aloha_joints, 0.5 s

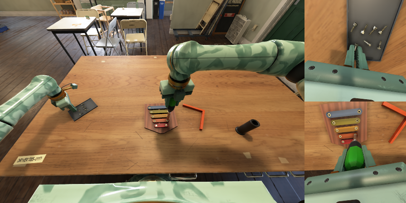R joints 104 30 -94 115 124 -104 108, 424 -90 184, 1 0 -100, 17 -99 0, 34. L joints 49 55 -40 73 96 -105 166, 510 476 15, 0 0 -100, -80 -60 0, 7. Torso joints 275. Base. Camera 166 -1 542, 60 -1 -80, -1 -100 0
[0.851, 0.954, -0.697, 1.278, 1.675, -1.828, 2.904, 0.06, 1.811, 0.530, -1.649, 2.012, 2.164, -1.817, 1.877, 0.31, 0.275, 0.000, 0.000, 0.000]

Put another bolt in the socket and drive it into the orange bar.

[0.849, 0.952, -0.697, 1.275, 1.672, -1.824, 2.899, 0.08, 1.815, 0.533, -1.650, 2.022, 2.166, -1.816, 1.884, 0.00, 0.275, 0.000, 0.000, 0.000]
